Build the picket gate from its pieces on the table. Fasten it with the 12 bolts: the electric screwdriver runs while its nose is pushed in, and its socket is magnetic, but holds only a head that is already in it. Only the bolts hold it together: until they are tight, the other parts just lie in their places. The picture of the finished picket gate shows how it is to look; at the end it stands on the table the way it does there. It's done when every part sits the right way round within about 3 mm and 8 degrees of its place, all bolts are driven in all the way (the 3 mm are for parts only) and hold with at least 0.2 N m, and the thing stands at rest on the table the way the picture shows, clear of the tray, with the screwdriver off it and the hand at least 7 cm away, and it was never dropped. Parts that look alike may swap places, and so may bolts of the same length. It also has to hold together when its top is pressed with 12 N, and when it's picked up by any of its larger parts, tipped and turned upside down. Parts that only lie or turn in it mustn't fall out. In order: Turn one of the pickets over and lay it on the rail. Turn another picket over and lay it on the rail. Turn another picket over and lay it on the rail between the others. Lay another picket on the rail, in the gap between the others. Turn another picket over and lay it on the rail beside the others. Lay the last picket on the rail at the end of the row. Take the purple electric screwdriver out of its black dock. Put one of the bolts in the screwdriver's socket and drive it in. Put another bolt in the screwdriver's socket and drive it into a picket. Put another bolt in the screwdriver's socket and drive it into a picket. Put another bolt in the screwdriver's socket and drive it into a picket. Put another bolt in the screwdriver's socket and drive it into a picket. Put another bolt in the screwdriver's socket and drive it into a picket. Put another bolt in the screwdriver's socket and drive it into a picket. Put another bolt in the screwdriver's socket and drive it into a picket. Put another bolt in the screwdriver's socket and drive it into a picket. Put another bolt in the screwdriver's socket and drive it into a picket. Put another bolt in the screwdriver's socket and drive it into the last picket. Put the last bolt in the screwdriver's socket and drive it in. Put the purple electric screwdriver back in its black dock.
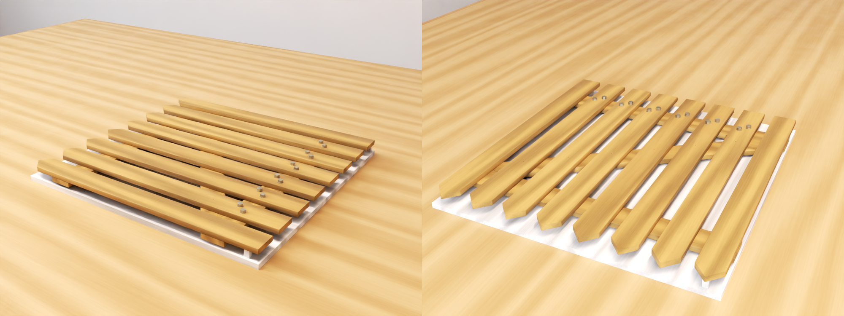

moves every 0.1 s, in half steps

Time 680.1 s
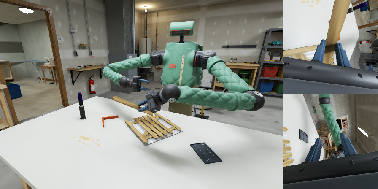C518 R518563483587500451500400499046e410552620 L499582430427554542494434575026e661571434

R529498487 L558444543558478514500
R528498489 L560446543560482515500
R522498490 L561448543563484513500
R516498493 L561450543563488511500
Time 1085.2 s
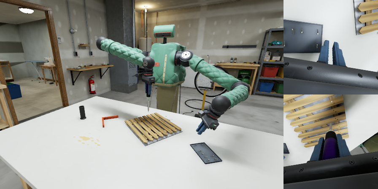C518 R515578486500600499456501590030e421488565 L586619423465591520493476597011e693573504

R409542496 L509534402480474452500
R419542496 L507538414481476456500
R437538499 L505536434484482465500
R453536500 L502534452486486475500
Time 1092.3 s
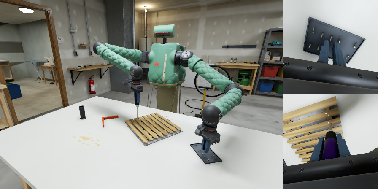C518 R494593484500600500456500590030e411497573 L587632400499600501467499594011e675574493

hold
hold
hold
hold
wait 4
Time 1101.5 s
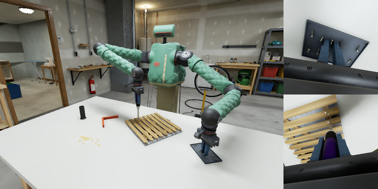C518 R496596485500600500456500590030e412498572 L587636400500600500469500595011e673576494

R499500504 L499496504
R499500504
R499500504
R500500502
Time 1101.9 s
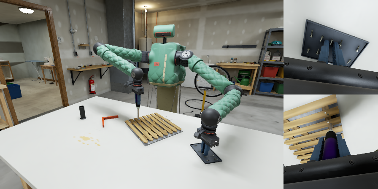C518 R496597485500600499456501590030e411499571 L587636400500600500469500595011e673576494

R500500502
R499496504
hold
hold
hold
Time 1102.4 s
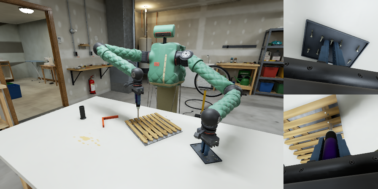C518 R496597485500600499456501590030e411499572 L587636400500600500469500595011e673576494

hold
hold
R500496502
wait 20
R499498504
R499502504
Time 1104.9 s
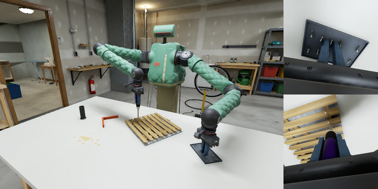C518 R496597485500600499456501590030e411499571 L587636400500600500469500595011e673576494

R499504504 L499496504500500500497
R498506502 L500496502500500500506
R498508502 L500496502
R500508502 L500496502500500500497
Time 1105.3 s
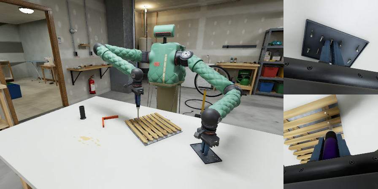C518 R495598485500600500456501590030e411500571 L587636400499600500469500595007e673576494

R499506504 L500496502500500500497
R499506504 L500496502
hold
hold
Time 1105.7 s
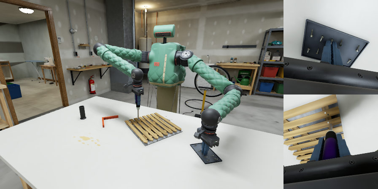C518 R495598485500600500456501590030e411500571 L587636400499600500469499595002e673576494

hold
hold
R499506504
L499492504
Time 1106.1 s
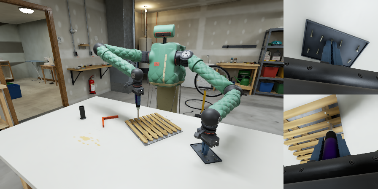C518 R495598485500600500456501590030e411500571 L587636400499600500469499595002e673576494

L499486504
R499506504 L499474504
L499464506500502502500
L499456518503504507500
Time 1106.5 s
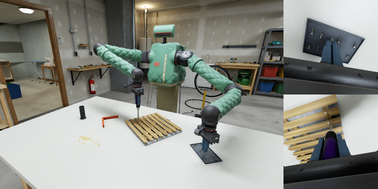C518 R495599485500600499456501590030e411500571 L587631401498600501470499595002e674575494

L498450536507508516500
R499506504 L494450560512514524500
L492454580515520533500
L490458594517522540500
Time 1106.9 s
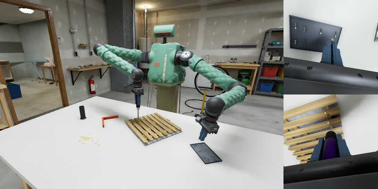C518 R496599485500600499456501590030e411500571 L586621414480597510482486597002e684573498

L488462603518524546500
L487466609516526549500
L487468609515524551500
R500506502 L487472609513522551500
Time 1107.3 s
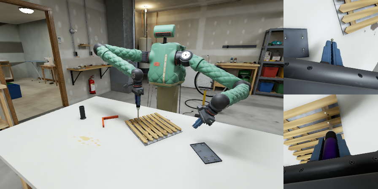C518 R495599485500600499456501590030e411500571 L583615437451583526507474596002e699572509

L489478612511522553500
R499506504 L491482610511520553500e547518559
L493486610509518554500
R499506504 L494492603507516552500e539512554
